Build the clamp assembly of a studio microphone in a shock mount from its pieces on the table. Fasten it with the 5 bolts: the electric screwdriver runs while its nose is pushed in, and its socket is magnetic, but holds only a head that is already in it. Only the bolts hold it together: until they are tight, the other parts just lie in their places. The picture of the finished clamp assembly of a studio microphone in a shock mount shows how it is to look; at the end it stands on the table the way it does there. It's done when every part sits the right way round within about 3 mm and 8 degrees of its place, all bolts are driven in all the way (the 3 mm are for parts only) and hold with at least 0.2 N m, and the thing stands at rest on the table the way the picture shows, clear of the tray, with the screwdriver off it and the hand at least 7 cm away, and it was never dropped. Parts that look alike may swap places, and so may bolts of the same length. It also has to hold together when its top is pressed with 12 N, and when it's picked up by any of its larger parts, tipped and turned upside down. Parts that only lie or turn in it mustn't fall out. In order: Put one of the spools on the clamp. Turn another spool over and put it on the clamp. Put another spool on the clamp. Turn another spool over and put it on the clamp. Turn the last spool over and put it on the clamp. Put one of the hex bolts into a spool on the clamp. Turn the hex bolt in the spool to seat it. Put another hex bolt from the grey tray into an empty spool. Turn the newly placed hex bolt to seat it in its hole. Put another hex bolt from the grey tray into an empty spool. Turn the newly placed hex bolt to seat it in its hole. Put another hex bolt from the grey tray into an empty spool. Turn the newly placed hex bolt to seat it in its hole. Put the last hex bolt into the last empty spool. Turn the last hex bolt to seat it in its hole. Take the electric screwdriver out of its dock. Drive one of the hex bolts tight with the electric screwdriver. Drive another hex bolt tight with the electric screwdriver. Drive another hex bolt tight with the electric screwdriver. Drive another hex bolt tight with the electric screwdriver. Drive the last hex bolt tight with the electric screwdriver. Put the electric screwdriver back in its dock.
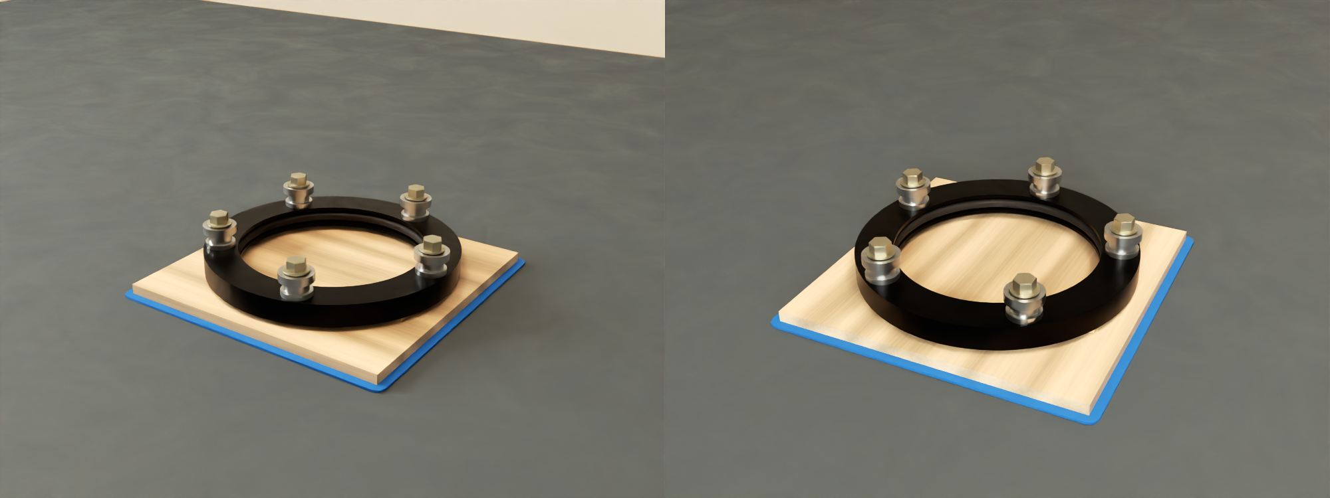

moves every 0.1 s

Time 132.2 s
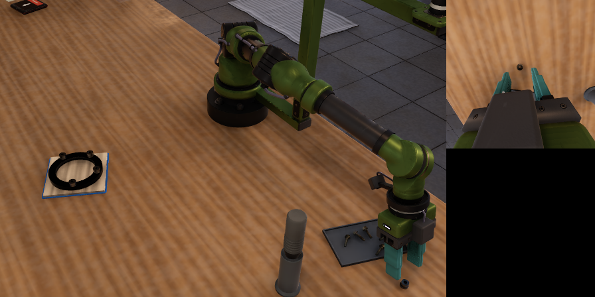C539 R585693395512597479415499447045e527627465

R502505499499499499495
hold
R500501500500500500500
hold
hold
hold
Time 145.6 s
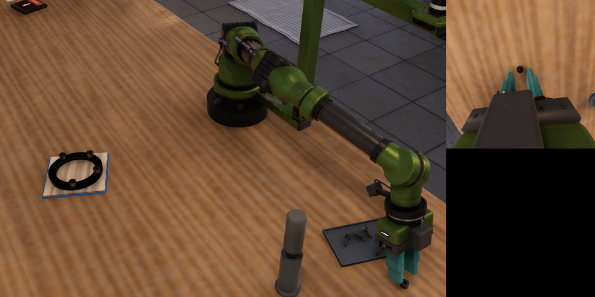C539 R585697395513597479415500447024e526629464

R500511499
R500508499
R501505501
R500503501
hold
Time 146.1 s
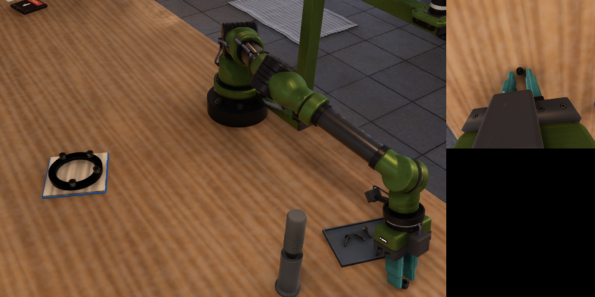C539 R585700395513597479415500447024e526631464

hold
R500500500500500500485
hold
hold
hold
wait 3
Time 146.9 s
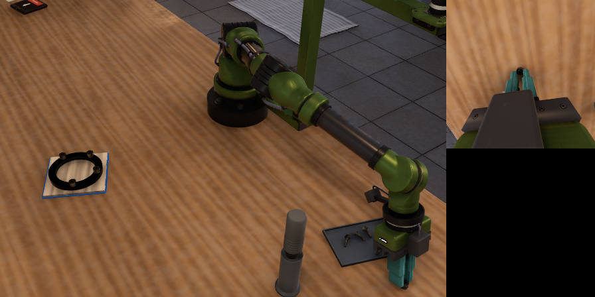C539 R585700395513597479415500447013e526631464

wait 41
R500498501
R499495501
R495489504502499501500
R489482508504499502500
R481478513507499504500
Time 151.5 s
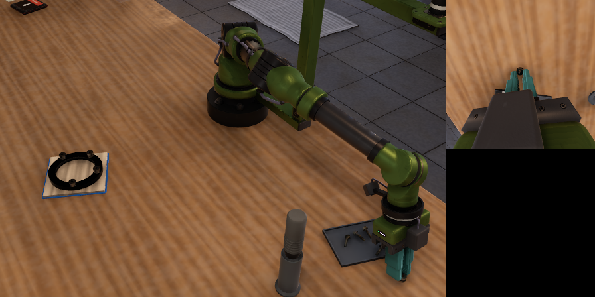C539 R583697396512597481416500446013e524628464

R472478519510498506500
R465479523512498508500
R458480526514498510500
R455482529515497511500
R454486531515497511500e483484506
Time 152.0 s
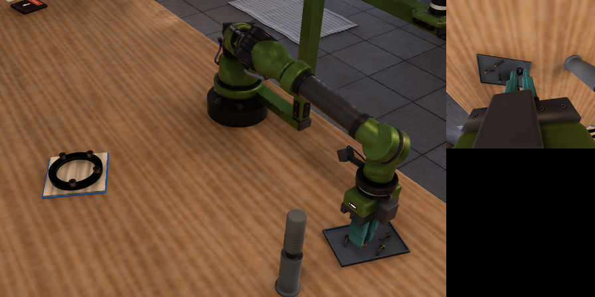C539 R563685409497600503418499443013e517617467

R453490531516497511500
R454493531516497511500
R454494531516497511500
R454495532515497512500
R453497532515497512500
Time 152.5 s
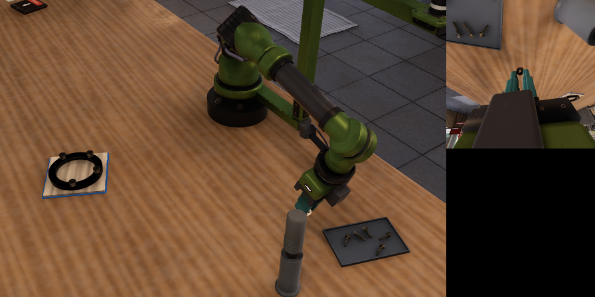C539 R539681426477593529421500438013e509609471

R453500532515497513500
R453502532515498513500e490495504
R453503531515497513500
R452505531515497512500
R453507531515497512500
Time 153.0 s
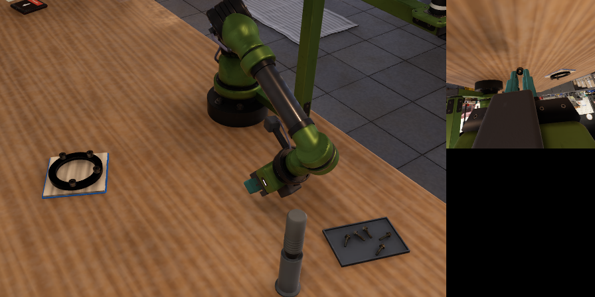C539 R516682441457577548425499434013e504605474

R454509531514497513500
R455512530514497513500
R457515529513497512500e491509495
R459517527512498512500
R465518523510498510500
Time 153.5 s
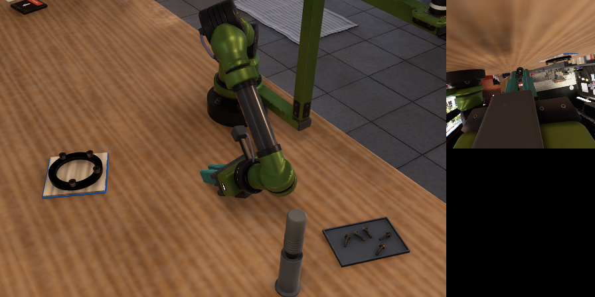C539 R490689458439549563428499431013e500608473

R475518518508498507500
R485516512505498505500
R492514507502499503500
R496511503501500501500
R498507501
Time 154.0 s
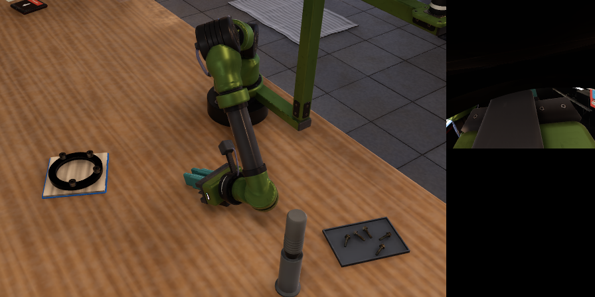C539 R482697464434538565429499429013e498614470

R500504500
hold
R500502500500500500514
hold
hold
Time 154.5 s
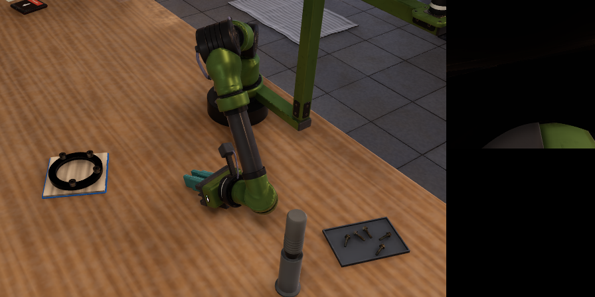C539 R482698464434537565429499429019e499615469

hold
hold
hold
R500499500499500498500
R500499500496500497500
R500499501493500494500
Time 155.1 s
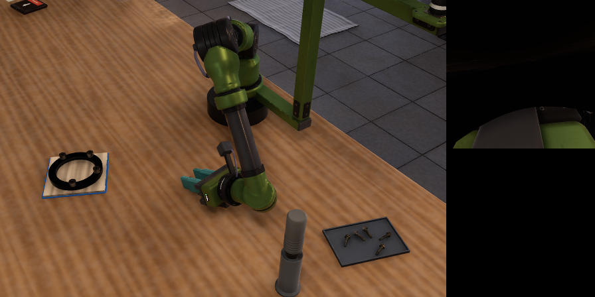C539 R482698464435540564429499429027e497614470

R499499501489500489500e475482516
R499500501486500485500
R499500501482500482500
R500500500480500481500
R500501500480500480500e465476541
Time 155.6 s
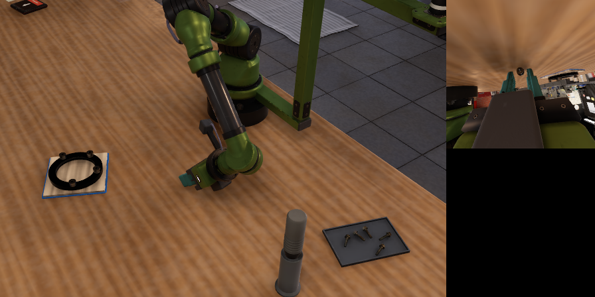C539 R481698465451572548430499429027e481601484

R500502501481500480500
R499503501481500480500
R499503500480500480500
R499502500480500480500e471492550
R500502500481500481500
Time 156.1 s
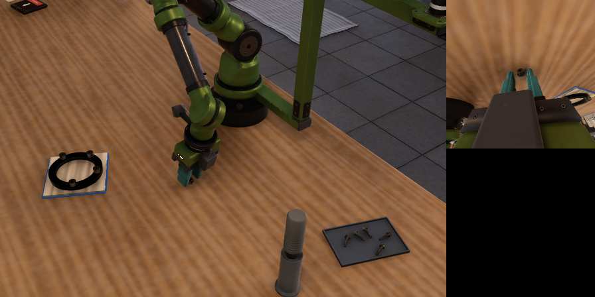C539 R481699465482597516430499429027e465593509

R500502500481500481500
R500502500483500483500
R499503500487500487500
R499504500492501492500
R500503500496500496500
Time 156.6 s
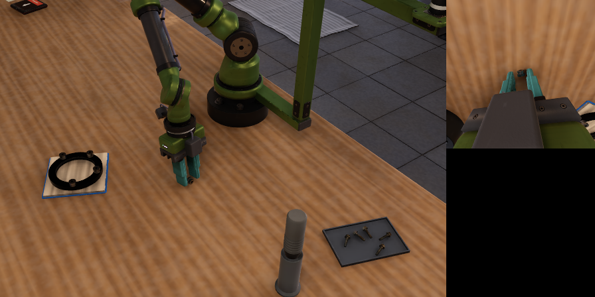C539 R481701465508599491430499429027e455596528

R500502501
R500501501500500499500
hold
hold
hold
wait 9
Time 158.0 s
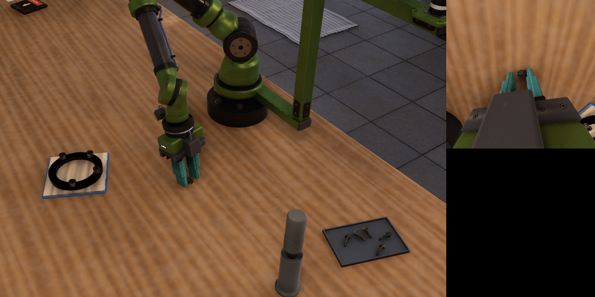C539 R481701465511599489430500429027e454597529

R499500500500499500500
R498501500500498500500
R498501500500497500500
hold
hold
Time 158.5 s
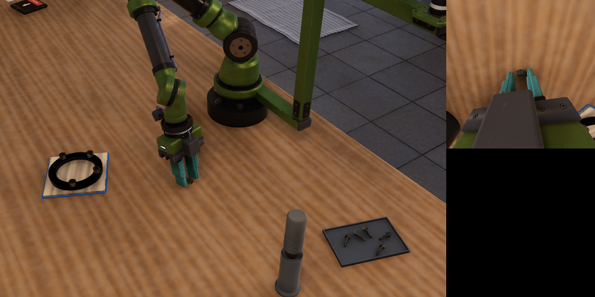C539 R480702465511599489432500427028e453597530

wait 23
R499500500500499501482
hold
hold
hold
hold
hold
R500500500500500500494
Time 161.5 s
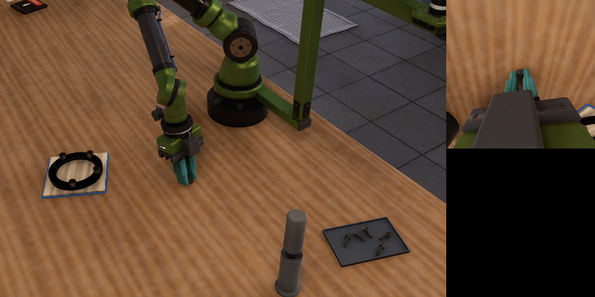C539 R480702465510599490432499426015e453597529

R500498500
R499494500
R494488500502501502500e503496505
R488482500504501504500
R479476500507500507500
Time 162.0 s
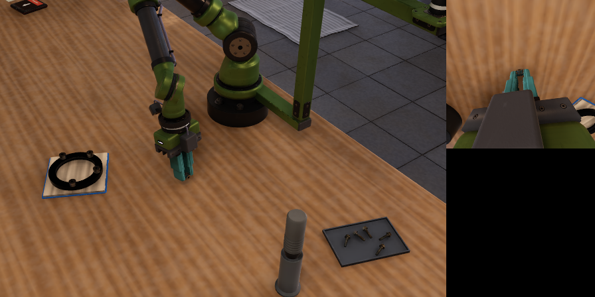C539 R478698465508599491432499427015e455595531

R471471500509500510500
R463472500513500513500
R456477501515501516500
R452482501517501518500
R449487501518500519500e508502468
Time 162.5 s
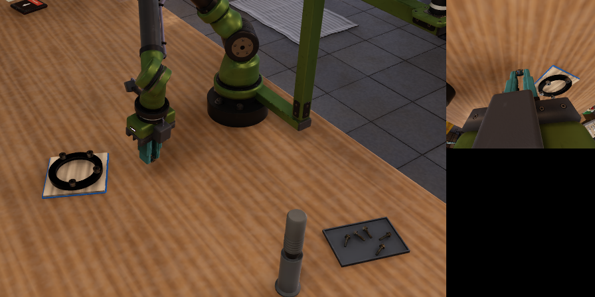C539 R457683466483597516431500428015e464588523

R447493500519500520500
R444498500519501520500
R443502500519500521500
R444505501519500521500
R445508501519500520500e496532460
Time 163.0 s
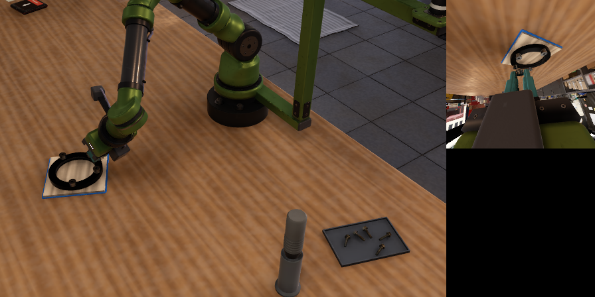C539 R428682466452574547430500429015e465596503

R446510500518500519500
R452512501516500517500
R459513502514499515500
R469513502511499511500
R478512500508499508500
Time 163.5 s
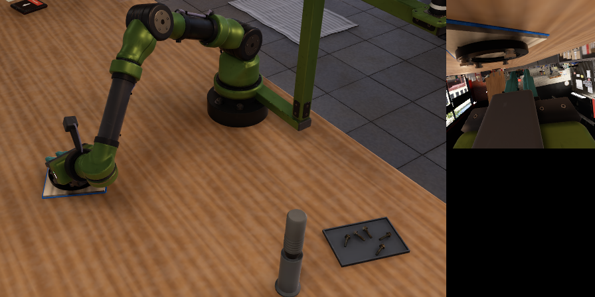C539 R405687466436543564429500429015e464615487

R487510500504499505500
R494508500502500502500
R498505500
hold
hold
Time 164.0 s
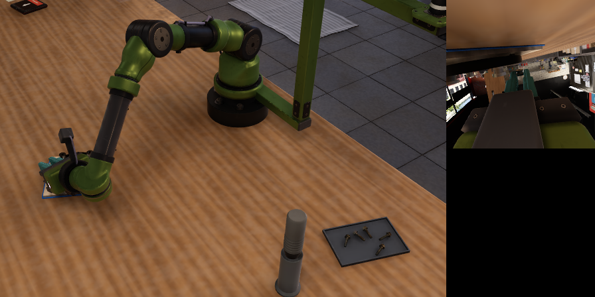C539 R401690466434537565429499429015e463620484

hold
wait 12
R500501500
R500502500
R500504501
R500505501
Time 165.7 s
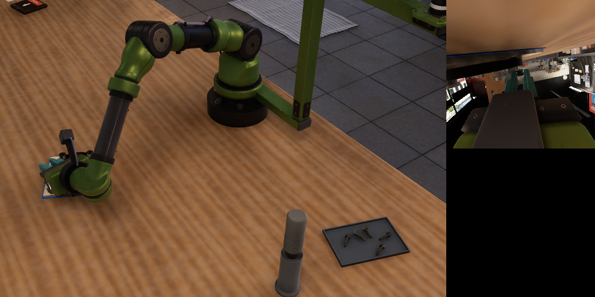C539 R401692466434537565429500429015e463621484

R500506501
R499505501
R500504501
R500502501500499500515
R501501500500499500510
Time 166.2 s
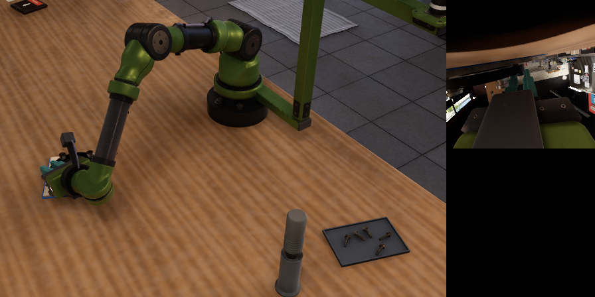C539 R401694467434537565430499429015e463622483

hold
hold
hold
hold
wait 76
R500497500
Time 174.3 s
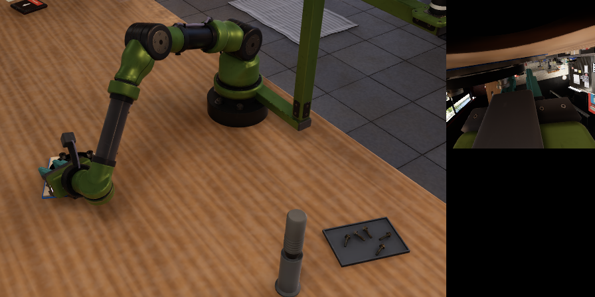C539 R401694467434537565430499429025e463622483

R500492500e498496503
R503485499500501500500
R507479498499503499500
R518478495497506497500
R530481492496508496500
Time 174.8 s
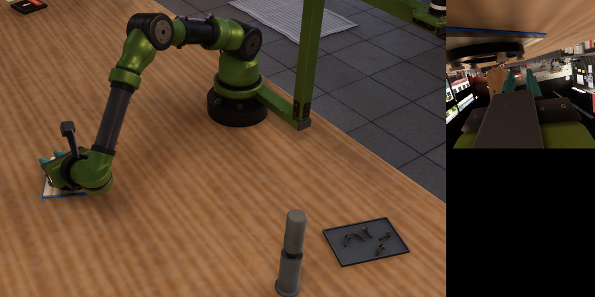C539 R405685466438540567427499432025e465616485

R542487489495511496500
R550493488493514495500
R555496488492515495500e511494495
R556497488492516495500
R556499489492516495500
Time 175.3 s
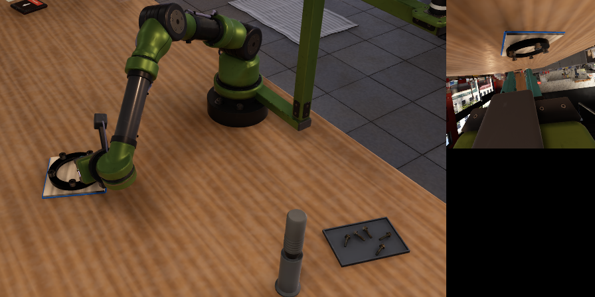C539 R431681460459554573412499452025e472611482

R554500489491516495504
R554501489491516496500
R555500488491516497500e502496501
R555500487490516498500
R553499487490516498503
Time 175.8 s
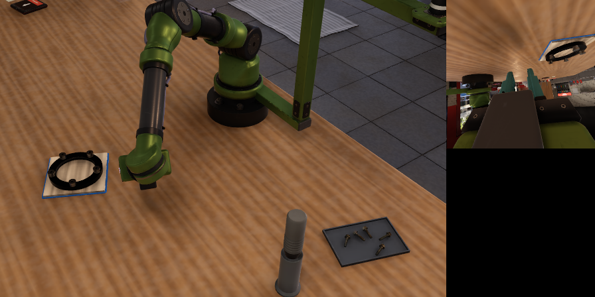C539 R458681454482567572403499476029e474608483

R553499488490516498497
R553499488490516499500
R553499487490516500500e497499503
R553500486490516500500
R553500486490516500500
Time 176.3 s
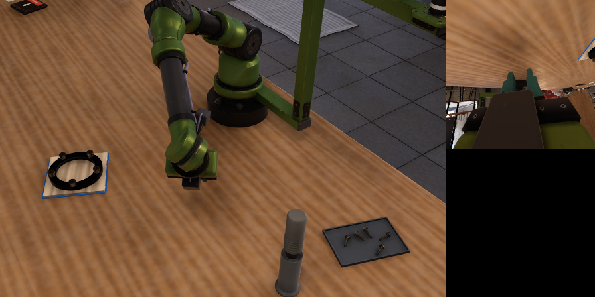C539 R490681447504581559400499508026e474607484

R553500486490516501500
R554499487490515502500
R555499488490515502500e506497499
R555501487490516503500
R554504486490516503500
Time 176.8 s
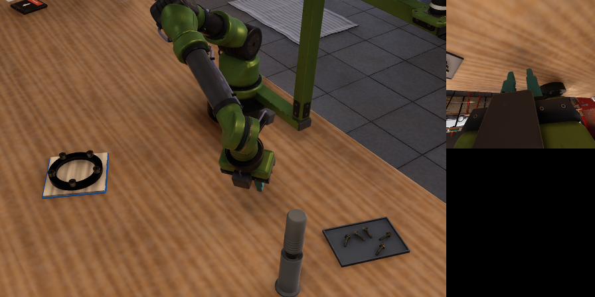C539 R519681440515590541407499536026e478605483

R554505486491516504500
R553506487491516504500
R554508488491515505500
R554508489491515505500e528501489
R554509489491516506500
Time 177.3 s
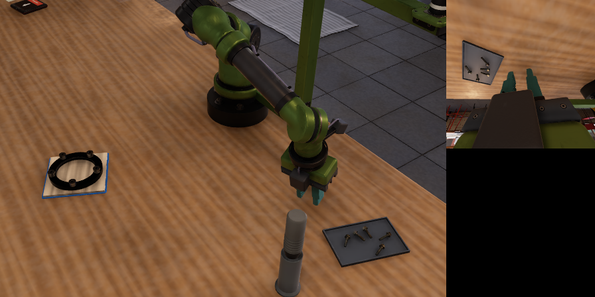C539 R548684433516597521421499561026e491604477

R553510488492516506500
R552512488493515507500
R550514488493515507500
R547516489493514507500e545515490
R542516489494512507500e540522489
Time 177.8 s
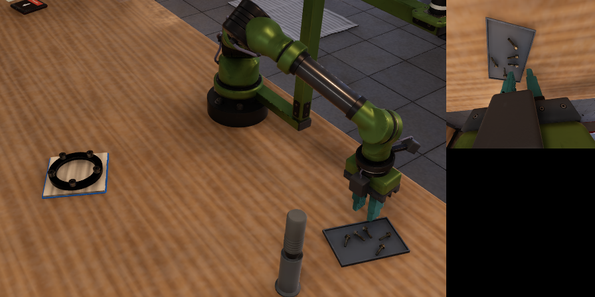C539 R574689428508599507439500579026e515608472

R533516491496510505500e531525490
R524515494497507504500e521523492
R513513496498504502500
R506509497e503511496
R501505497499500500500
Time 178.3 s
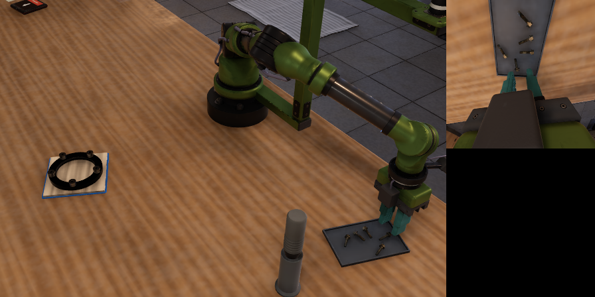C539 R587697425502600501450500587026e525619468

R500502499
hold
hold
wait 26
R500500500500501500497
R500501498e499504498
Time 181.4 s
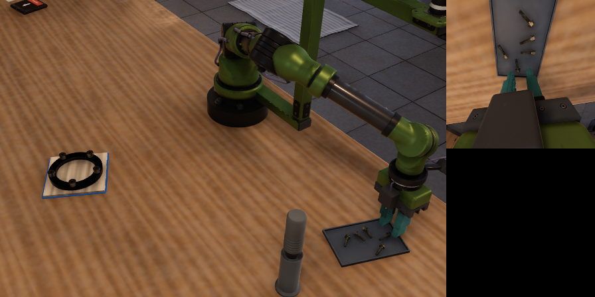C539 R587697425502600500451501587026e525619468

R500501497500501500490
R500503498500502500504e499507497
R501504499
R500505499500501500500e498508497
R500504499
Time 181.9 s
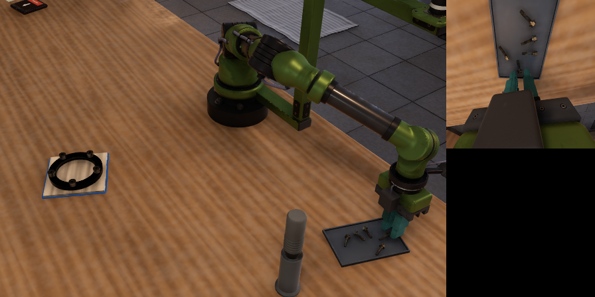C539 R588699424502600500453501588019e524622466

R499504499
R500503500
R501503500e498505498
R501502500
R500502500e497506498
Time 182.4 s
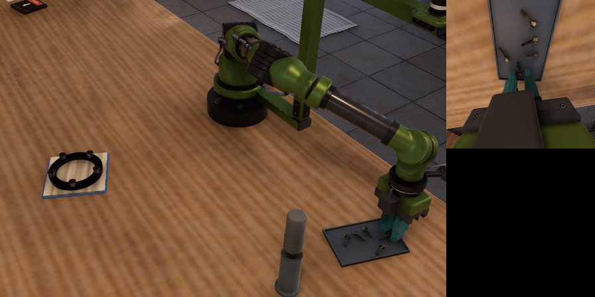C539 R588700424502600500453501588019e524624465

R500503500
R500504500
R500500500
hold
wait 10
R500500500500500500481
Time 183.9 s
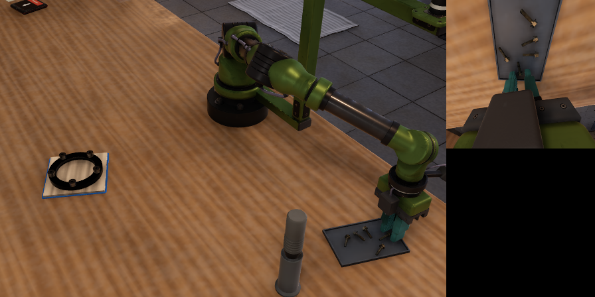C539 R588700424502600500453500588019e523625465

hold
hold
hold
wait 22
R499497500
R497493501500499500500
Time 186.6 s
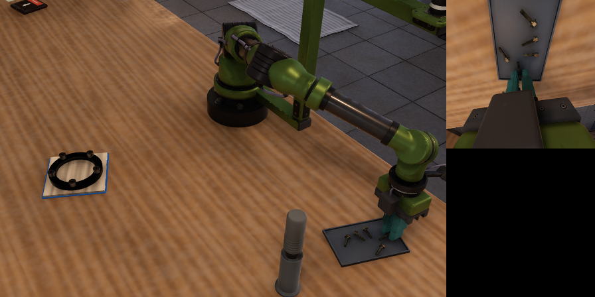C539 R588700424502600500453500588011e523625465

R491488503501497498500
R483484504502494497500
R473481507503490496500
R464480509504487495500
R456481511505484493500
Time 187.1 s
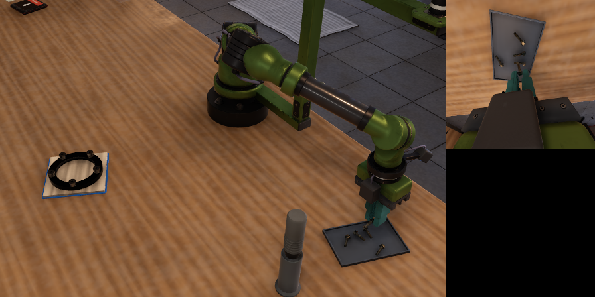C539 R576691427507600504441501581011e509618467

R451484513507481493500e449492510
R448487515508480493500
R447490515509480494500
R447490516509480494500e463498514
R448490517509480495500
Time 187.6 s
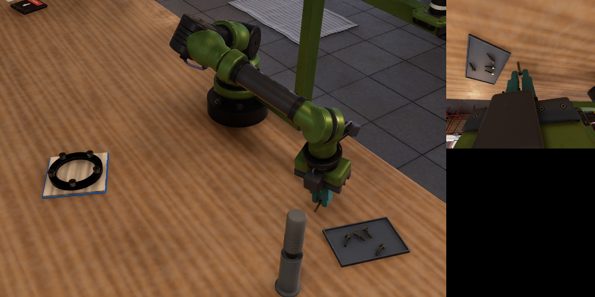C539 R549684434515596522416501555011e484614474

R448492517510480496500
R447494517511479496500
R448495516511479496500e484498511
R448495515511480497500
R447498516511480499500
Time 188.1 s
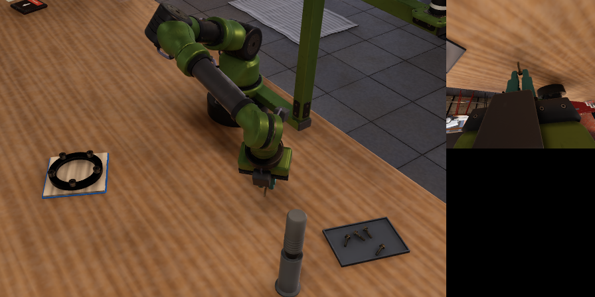C539 R524681442511590542403500524011e473612481

R446500517511479500500
R446501516511479500500e498494505
R446501514511479501500
R446501515511479502500
R445502516511479503500
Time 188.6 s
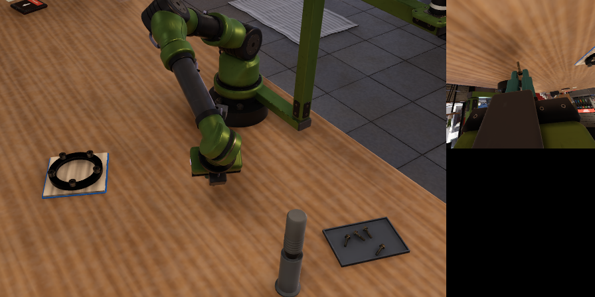C539 R492681451489579560402500483011e473608484

R444502516511479503500e501493504
R444501515511479504500
R444499515510479505500
R444498515509479506500
R444497516509479506500e496492510
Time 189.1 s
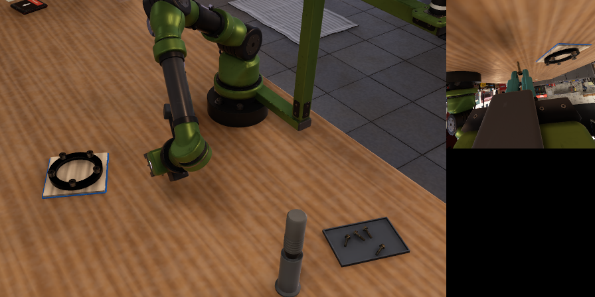C539 R463681460460565564415499447011e473603488

R445498516509479507500
R447500515508480508500
R449502514507480508500
R454504512506482507500
R462507509505485506500e490502508
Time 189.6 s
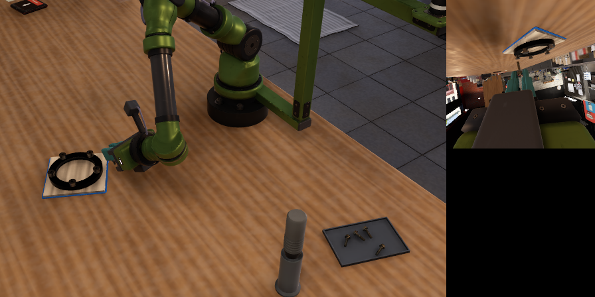C539 R435682468431549553439500421011e470600493

R471508506503488505500
R480509505502492504500
R489507503501496502500
R497505501
R500502500
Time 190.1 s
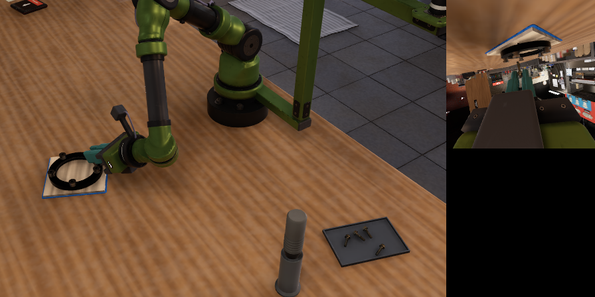C539 R426686470422543545450499413011e467602495

hold
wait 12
R499501500
R499502500
R500503501
R500504501
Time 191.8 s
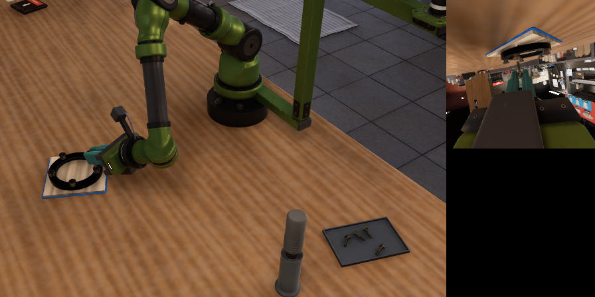C539 R425686470422543545450499414011e466602494

R500504500
hold
R500501499
R500501499500499500500
hold
